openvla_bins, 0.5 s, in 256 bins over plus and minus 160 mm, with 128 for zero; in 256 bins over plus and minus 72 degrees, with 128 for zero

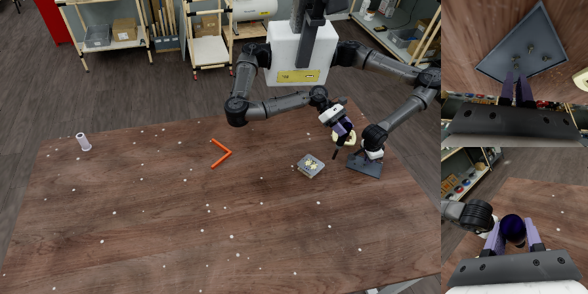R 494 -70 1120, 60 79 -14, -76 50 -42, 37. L 679 57 1287, 28 61 74, -15 -74 66, 9. Base. Camera 1824, -2 -66 -75

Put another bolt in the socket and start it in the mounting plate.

128 128 128 128 128 128 74 135 139 141 128 134 135 26 128 128 128
